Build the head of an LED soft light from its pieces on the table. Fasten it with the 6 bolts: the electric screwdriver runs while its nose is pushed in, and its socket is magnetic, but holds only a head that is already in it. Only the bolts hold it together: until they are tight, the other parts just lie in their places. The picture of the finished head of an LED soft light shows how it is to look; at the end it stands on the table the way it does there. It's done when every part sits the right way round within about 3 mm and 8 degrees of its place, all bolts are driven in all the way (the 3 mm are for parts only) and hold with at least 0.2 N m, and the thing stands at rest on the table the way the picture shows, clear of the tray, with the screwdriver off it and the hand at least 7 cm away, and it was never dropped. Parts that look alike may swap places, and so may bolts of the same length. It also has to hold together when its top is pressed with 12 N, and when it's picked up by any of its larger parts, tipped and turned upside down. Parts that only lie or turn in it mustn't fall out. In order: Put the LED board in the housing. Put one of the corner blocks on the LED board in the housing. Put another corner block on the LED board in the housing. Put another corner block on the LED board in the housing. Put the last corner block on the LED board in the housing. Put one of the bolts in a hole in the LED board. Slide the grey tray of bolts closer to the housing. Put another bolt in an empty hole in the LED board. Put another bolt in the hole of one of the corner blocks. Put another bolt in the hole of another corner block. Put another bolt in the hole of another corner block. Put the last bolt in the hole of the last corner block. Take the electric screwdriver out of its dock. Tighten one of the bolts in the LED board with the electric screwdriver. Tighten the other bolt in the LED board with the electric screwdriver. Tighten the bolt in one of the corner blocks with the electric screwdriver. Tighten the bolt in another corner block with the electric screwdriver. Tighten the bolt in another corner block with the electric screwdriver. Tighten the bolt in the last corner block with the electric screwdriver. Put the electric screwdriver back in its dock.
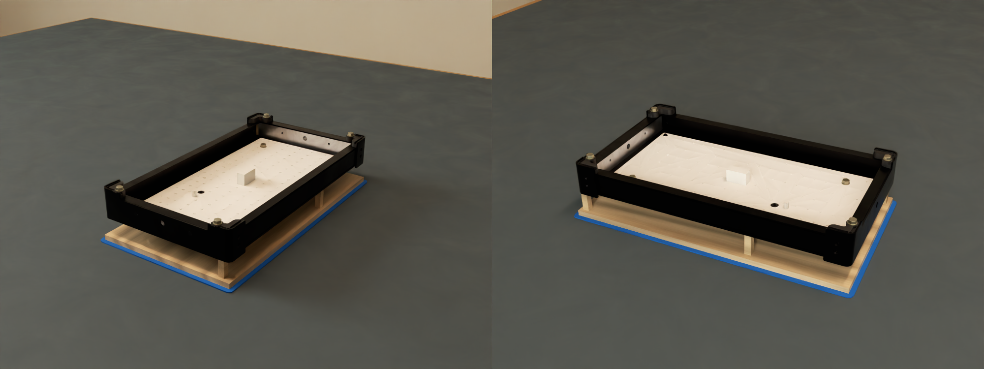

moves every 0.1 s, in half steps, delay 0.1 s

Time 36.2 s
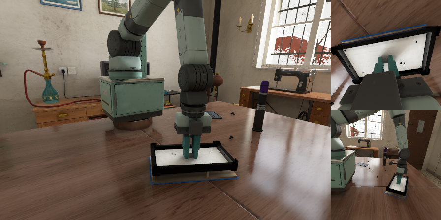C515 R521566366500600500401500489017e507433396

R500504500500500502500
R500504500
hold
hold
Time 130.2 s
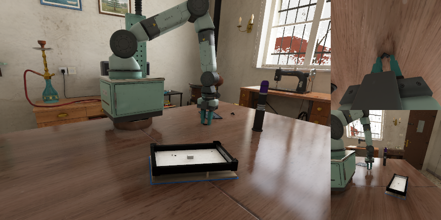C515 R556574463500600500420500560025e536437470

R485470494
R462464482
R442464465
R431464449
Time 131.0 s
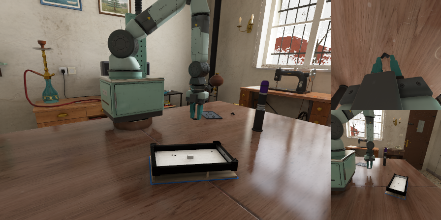C515 R538562449500600500420500560025e528423451

R438486414
R442490415
R444492411
R448492412
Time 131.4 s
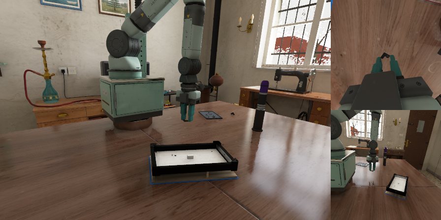C515 R525559431500600500421500561025e519419429

R449492408
R451492408
R453494406500502500500
R453496404
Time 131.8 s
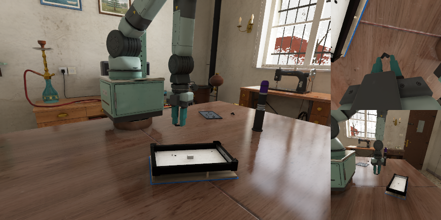C515 R515558411500600500420500561025e509418414

R455498405
R456498403
R460500403
R464500400498502502500
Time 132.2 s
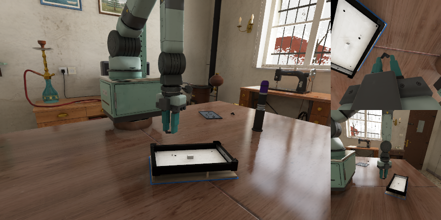C515 R506557391500600501421500561025e498418403

R468502402
R472502399
R478504400
R490504404
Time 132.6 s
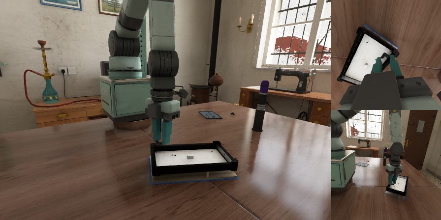C515 R499557370500600500422500562025e491421395

R499506423e482528469
R506508448
R506510475
R503512490
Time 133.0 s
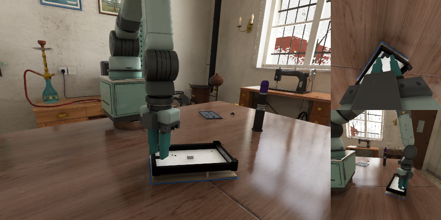C515 R498559354499600500421500562025e488427388

R500510498
hold
hold
hold
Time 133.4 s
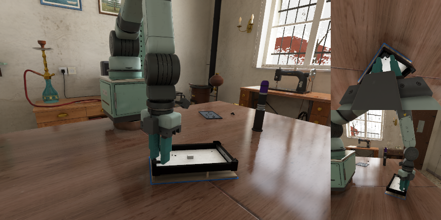C515 R499560352500600500422500562025e488429387

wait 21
R500500500502500498500
R502504500
R502508500502500498500
R502510500
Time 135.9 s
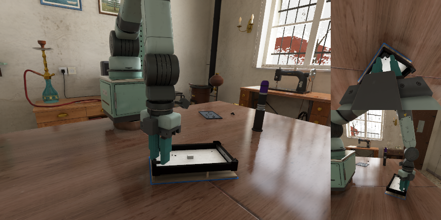C515 R499561352500600501422500562025e487429387

R500510500
R500508500
R500506500
hold
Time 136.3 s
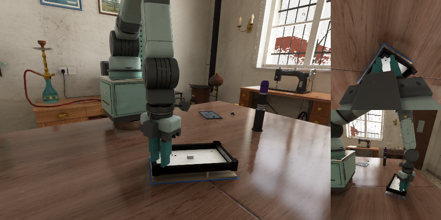C515 R499563352501600501421500562025e487430386

R500502500
R500502500
R500504500
R500500500
hold
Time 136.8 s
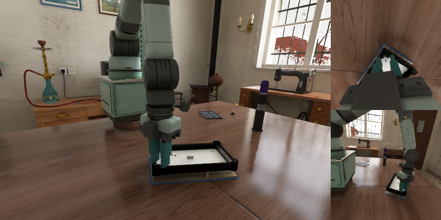C515 R499563352501600501421500562025e487431385

hold
hold
hold
hold
R500500500500500500507
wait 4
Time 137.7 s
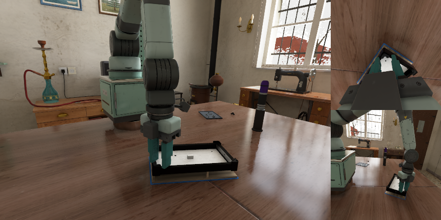C515 R499563352501600501421500562032e487431385

R502500502500502500500
R505498507500506500500
R509498509500508500500
R509498509500508502500
hold
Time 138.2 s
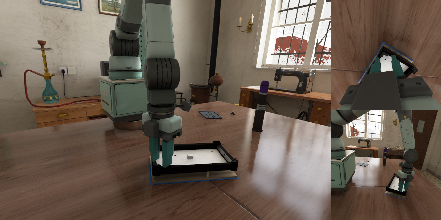C515 R500563353501600501424500565032e488430386

hold
R500500500
R500500500500500500477
hold
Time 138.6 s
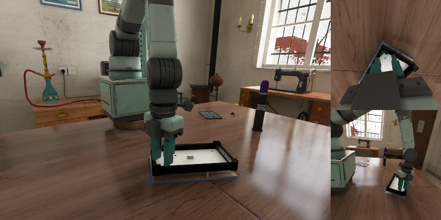C515 R500563354500600501425499566032e490430387

hold
hold
hold
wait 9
R496500497
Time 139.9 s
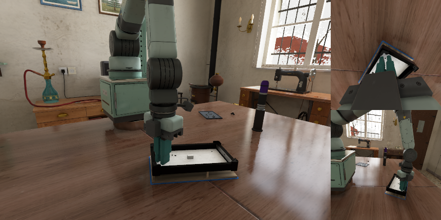C515 R500563354500600501425499566008e490430387

R495500495
R495500493
R495500493
R493500493
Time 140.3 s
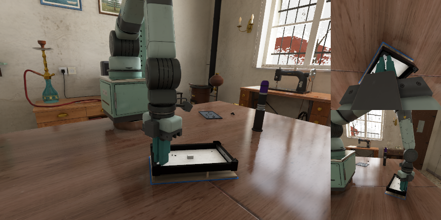C515 R499563353500600501425499566008e489430386

R495500493
hold
R500500500
hold
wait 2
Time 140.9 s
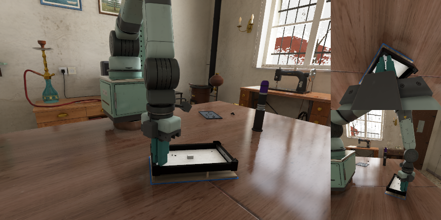C515 R499563353500600501425499566008e489431386

hold
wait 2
R503498505
R505494507500500500536
R503488505
